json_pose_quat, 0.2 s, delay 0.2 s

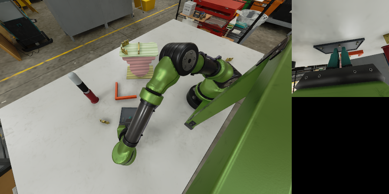R 191 389 791, 52 -48 -71, 68 73 0, 12. Camera 28 452 1291, 36 -36 -86, -71 -71 0
{"arm": {"position": [0.191, 0.389, 0.791], "rotation": [0.355, 0.339, 0.859, -0.141], "gripper": 0.012}}

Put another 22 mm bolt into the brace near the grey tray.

{"arm": {"position": [0.192, 0.390, 0.785], "rotation": [0.354, 0.339, 0.860, -0.141]}}
